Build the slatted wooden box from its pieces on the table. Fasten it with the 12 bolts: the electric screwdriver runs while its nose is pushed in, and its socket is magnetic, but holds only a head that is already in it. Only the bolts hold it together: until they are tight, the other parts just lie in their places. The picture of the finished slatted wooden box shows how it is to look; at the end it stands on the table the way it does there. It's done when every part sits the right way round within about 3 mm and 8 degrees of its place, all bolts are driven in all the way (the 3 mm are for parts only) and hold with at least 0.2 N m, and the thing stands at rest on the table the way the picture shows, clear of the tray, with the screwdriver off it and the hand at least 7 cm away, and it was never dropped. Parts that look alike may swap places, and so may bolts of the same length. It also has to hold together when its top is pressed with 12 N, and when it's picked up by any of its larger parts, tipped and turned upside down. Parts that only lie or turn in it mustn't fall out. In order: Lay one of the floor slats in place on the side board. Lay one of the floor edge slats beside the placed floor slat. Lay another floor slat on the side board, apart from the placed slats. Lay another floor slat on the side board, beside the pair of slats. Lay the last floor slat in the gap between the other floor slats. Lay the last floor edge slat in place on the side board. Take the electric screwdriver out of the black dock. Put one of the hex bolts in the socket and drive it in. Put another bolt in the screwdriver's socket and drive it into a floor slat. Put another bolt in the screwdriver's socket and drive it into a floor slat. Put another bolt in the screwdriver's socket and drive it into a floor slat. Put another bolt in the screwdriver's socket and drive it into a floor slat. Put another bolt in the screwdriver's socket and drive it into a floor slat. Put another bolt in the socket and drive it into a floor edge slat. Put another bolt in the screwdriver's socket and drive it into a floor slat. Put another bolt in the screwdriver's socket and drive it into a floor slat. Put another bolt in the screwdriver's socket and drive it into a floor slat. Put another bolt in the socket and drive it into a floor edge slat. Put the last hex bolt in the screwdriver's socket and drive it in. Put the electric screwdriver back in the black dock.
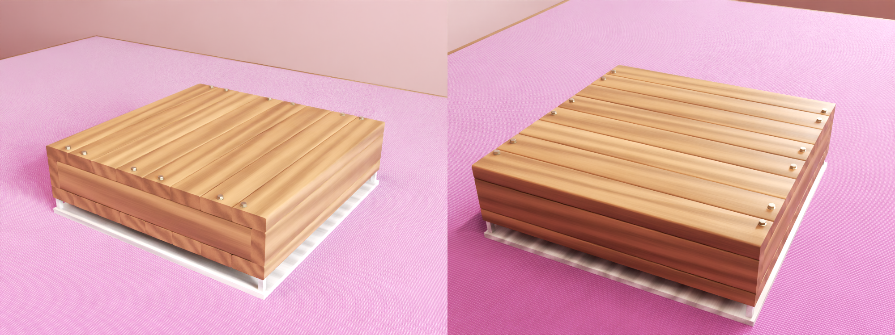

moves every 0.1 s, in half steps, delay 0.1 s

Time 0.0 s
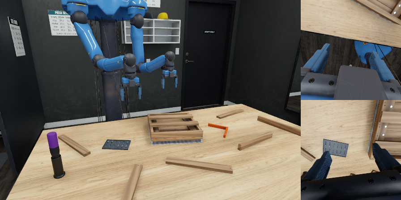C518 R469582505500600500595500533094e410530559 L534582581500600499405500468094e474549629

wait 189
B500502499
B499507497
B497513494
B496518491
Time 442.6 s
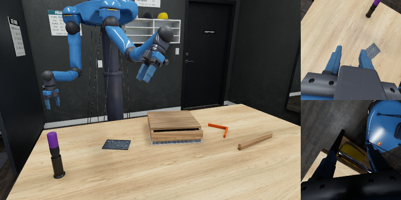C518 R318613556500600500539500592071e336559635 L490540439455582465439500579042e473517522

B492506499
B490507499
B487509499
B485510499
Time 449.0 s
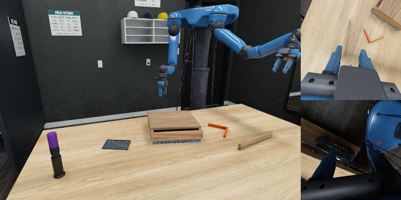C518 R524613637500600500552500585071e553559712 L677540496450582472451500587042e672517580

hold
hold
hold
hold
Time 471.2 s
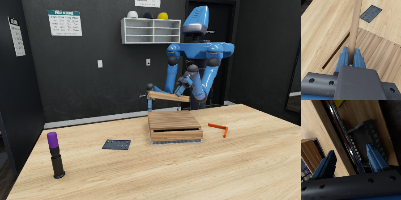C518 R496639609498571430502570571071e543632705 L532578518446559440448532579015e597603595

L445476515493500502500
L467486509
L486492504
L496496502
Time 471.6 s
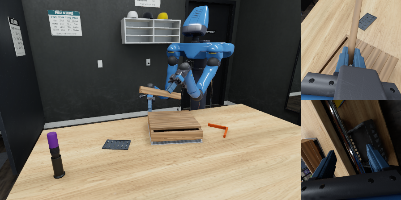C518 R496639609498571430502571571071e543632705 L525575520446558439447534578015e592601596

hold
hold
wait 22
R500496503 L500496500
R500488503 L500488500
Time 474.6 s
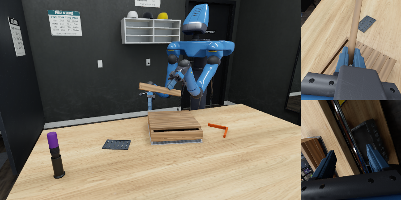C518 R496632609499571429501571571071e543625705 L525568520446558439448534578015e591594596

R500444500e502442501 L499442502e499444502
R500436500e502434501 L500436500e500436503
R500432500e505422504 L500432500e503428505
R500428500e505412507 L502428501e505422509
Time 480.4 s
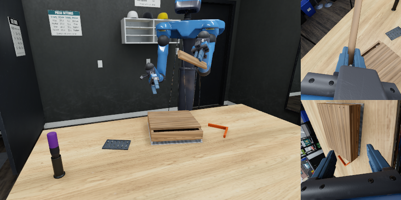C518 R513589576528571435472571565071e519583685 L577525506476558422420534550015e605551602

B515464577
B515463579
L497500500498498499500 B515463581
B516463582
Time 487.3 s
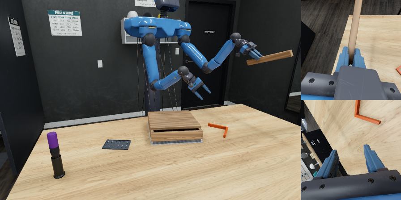C518 R595588543569571488430570512059e509582603 L684528559549561437413530462015e621552637

R523460468500502500500 L441564484503518531500
R523460468500504500500 L431576481504520537500
R517466475 L427578480506520538500
R511478486 L428576481506520538500
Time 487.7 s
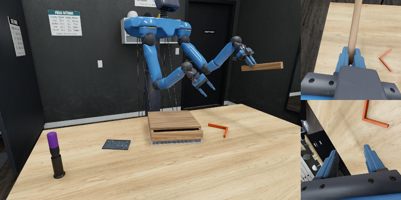C518 R600579536569571486431571513059e515578595 L670543555524572434404509475015e618555639

R506488492 L428574481504520539500
L425574481504520539500
L424572483504522539500
L424572485504522539500
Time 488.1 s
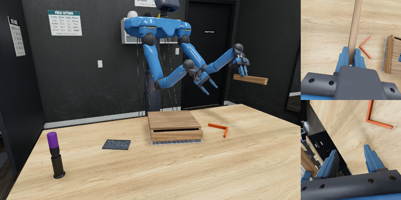C518 R601577534569571486430571514059e516578594 L654560550491577436402481490015e617557640

L424572485506520538500
L426570484506520538500
L427566482503520538500
L427564482503520538500
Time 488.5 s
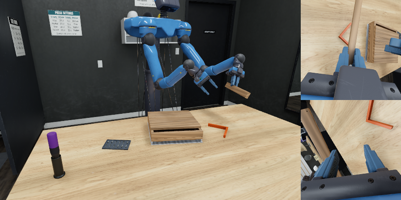C518 R601577534569571486430571514059e516578594 L638576547459572444412453504015e615558639

L436558484505518535500
L447550486505516529500
L462536490502512520500
L474524494500508513500
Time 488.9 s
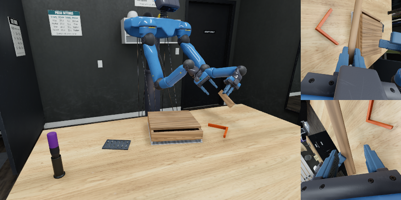C518 R602577534569571486430571514059e516578594 L624590543434560454428431513015e616554635

L487510497499504507500
L496502499500500503500
hold
hold
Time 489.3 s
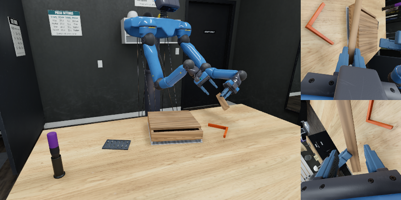C518 R601577534569571486430571514059e516578594 L622591542432558455431429514015e616552634

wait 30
R500500500
R507508498
R518518497
R533534494
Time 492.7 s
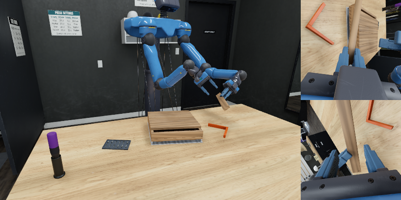C518 R603579534569571486430571514059e517578594 L622591542432558455431429514015e616552634

R544546489
R546548491
R543542491
R533530494498502499500
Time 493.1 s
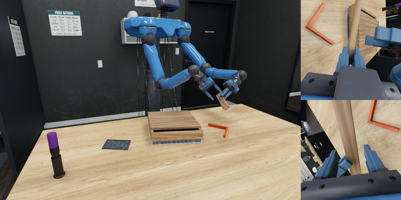C518 R612588532569571487430570514059e520576593 L622591542432558455431429514015e616552634

R521520496
R511512499
R508506499 L499498502
hold
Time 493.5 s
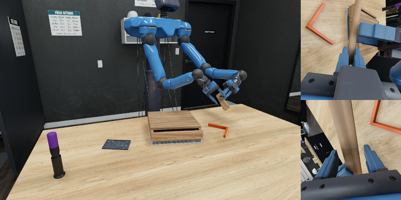C518 R617592531569571486431571514059e522576593 L622591542432558455431429514015e616552634

hold
R499498502501500498460
R499500502501500498460
R500500500500500500460
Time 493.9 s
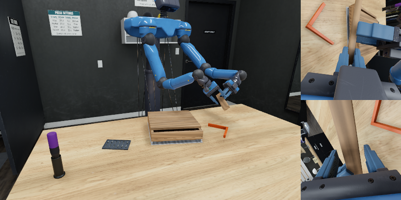C518 R617593531570570486431571514059e522576593 L622591542432558455431429514015e616553634

hold
hold
R499498502500500500460
R499498502500500500490
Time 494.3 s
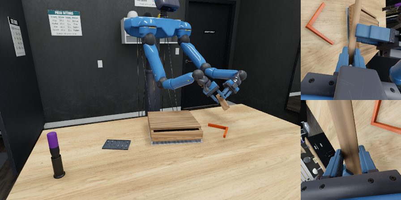C518 R617593531570570486431571514037e522576593 L622591542432558455431429514015e616553634

R499498502500500500490
R499498502500500500490
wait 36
L500500500500500500522
hold
hold
hold
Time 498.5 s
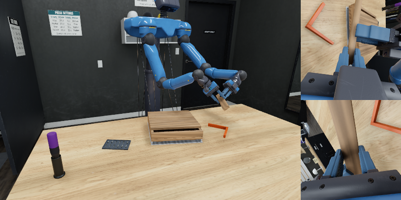C518 R617593531569571486431571514037e522576593 L622591542432557455431429514023e616552634

R500498500
hold
L500496503
L505494507
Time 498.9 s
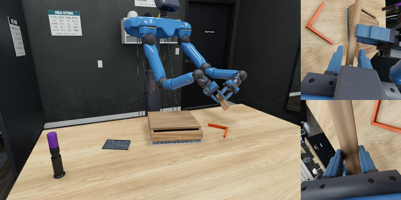C518 R617593531569570486431571514037e522576593 L622591543432557455431429514037e616552634

R497498500 L512488510
R490500497502502501500 L520482513502498501500
R479504488505508504500 L517478508503494503500
R460510473509518508500 L503478493503486505500
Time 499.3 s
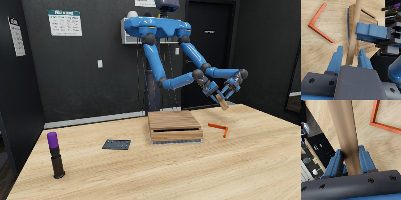C518 R614593529567572485430569519037e521576592 L626587544433557453431428511037e617553635

R440516457513526513500 L483484473505476509500
R421520445516534515500 L458492453508468512500
R411522439519538518500 L442498438512462514500
R405522439521540519500 L435502430510458516500
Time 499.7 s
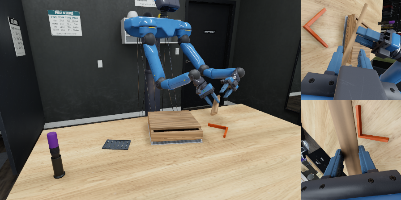C518 R596598517553582479431556546037e518576590 L616586533441555441439422488037e611557636

R407522440521540519500 L435504427510456516500
R408524442521540519500 L435506427512456517500
R407524443521540519500 L437506429510456516500
R405526442521540519500 L437506429510456516500
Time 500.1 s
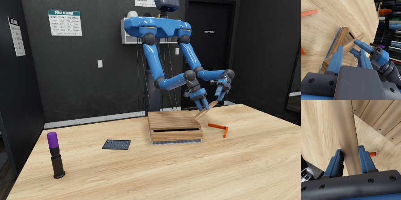C518 R578603505537591479441540570037e516573583 L604587519454554430455417466037e600560634

R407524440522540520500 L439506433512458514500
R407522440521542522500 L445506441510462513500
R407522440519540521500 L456504452507468511533
R405522442519540518500 L471500466505478507500
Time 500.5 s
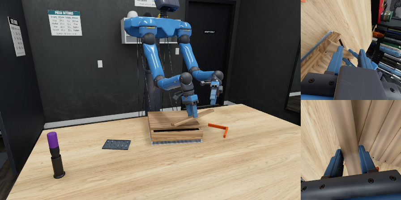C518 R554610491515598488465517592037e515567572 L591588505470556423477417449037e591559629

R409520447519538518500 L484498482502488504500
R420518456516534518500 L495498493
R436514464514528514500
R458510476510520510500 L500500500500500500500
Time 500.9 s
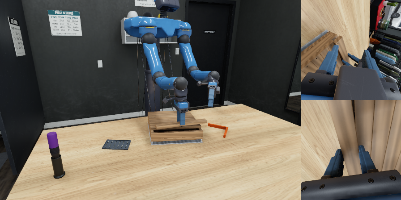C518 R538614481502600499488501599037e513558560 L589588503472556422480417448070e589558627

R476504486505512507500
R489500494
hold
hold
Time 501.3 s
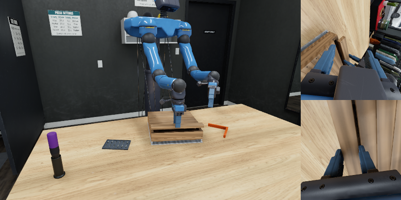C518 R536614480499600500491500600037e513555557 L589588503472556422480417448070e589558627

hold
hold
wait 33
R499502502
R500514500
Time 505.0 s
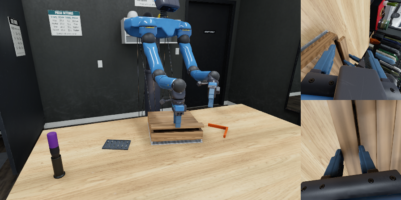C518 R536615480499600500491500600037e513556557 L589588503472556422480417448070e589558627

R499524502
R501518506
R500508510
R499502507
